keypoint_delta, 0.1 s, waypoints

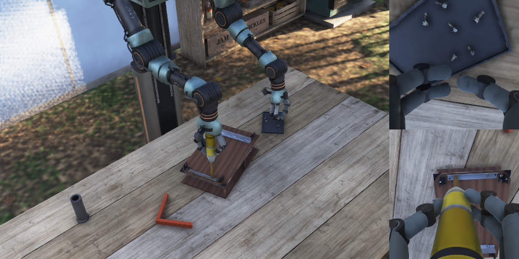R -25 1038 1161, 0 100 -1, -86 0 50, 24, tips 0 -20 144, 12 20 146, -12 22 146. L 284 1224 1556, 11 98 -15, 69 4 72, 6, tips 0 12 129, 12 -11 131, -12 -11 131. Base. Camera 2012, -5 63 78, 100 8 0

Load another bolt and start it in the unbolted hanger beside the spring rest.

R498497502490501509516501494t500525488i500480492m500479492 L500500500502499502497499496t500501501i500500500m500500500 B499500500
